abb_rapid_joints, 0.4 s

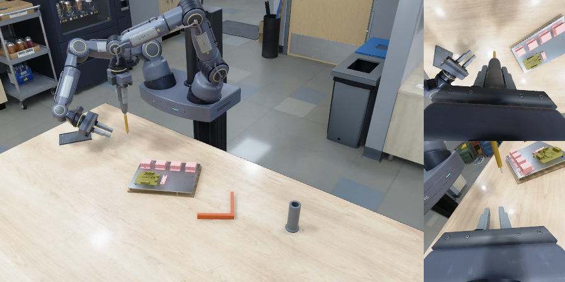R joints 23 72 23 68 9 80 70, 473 -82 88, -49 76 -43, 87 40 -28, 20. L joints -20 34 12 89 -25 69 32, 461 33 283, 2 -2 -100, 18 98 -1, 31. Torso joints 533. Base. Camera 1390 1195 1007, -67 -51 -54, -60 80 -2
T_ROB_R: MoveAbsJ [22.6,72.1,22.9,68.0,8.6,79.9,69.9], vmax, fine, tool0;
T_ROB_R: g_MoveTo 19.7;
T_ROB_L: MoveAbsJ [-20.5,33.8,12.0,88.9,-25.2,69.4,31.7], vmax, fine, tool0;
T_ROB_L: g_MoveTo 31.2;
Set_torso [533.4];
Set_base [0.0,0.0,0.0];

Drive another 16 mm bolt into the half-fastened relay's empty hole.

T_ROB_R: MoveAbsJ [14.5,53.2,7.2,85.3,-1.7,58.4,94.2], vmax, fine, tool0;
T_ROB_R: g_MoveTo 10.7;
T_ROB_L: MoveAbsJ [-10.9,28.6,9.9,94.2,-25.4,65.7,21.3], vmax, fine, tool0;
T_ROB_L: g_MoveTo 0.0;
Set_torso [534.7];
Set_base [-0.1,0.0,0.0];
